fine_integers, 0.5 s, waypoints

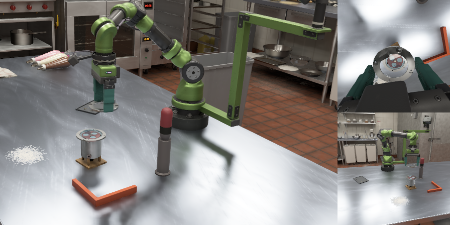R 441 127 197, 0 0 -100, 20 98 0, 89. Camera 1037 1230 657, -57 -74 -36, -81 59 6
44122,12705,19749,3112,31245,24,8928

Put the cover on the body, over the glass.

46820,12071,15145,3251,31241,14,7932
